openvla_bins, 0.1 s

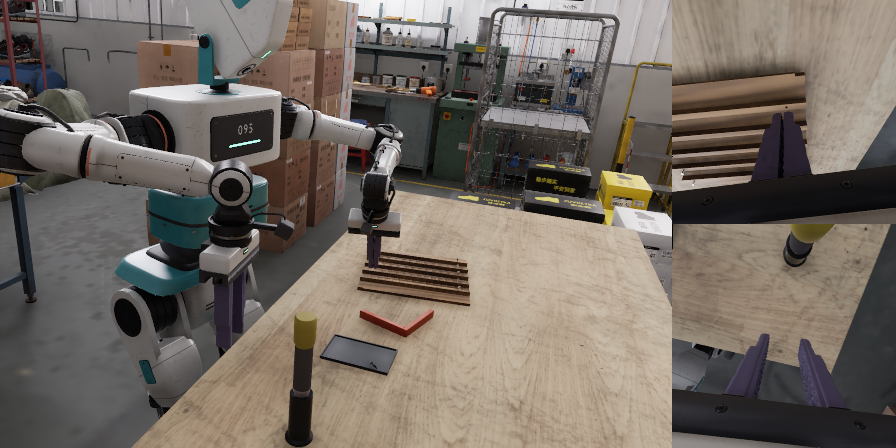R -176 180 925, -8 94 35, -23 32 -92, 38. L 100 102 1487, 2 74 67, -99 -9 13, 2. Base. Camera 678, 7 -94 -35

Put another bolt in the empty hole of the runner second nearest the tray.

128 128 128 128 128 128 75 129 128 136 136 130 129 0 128 128 128
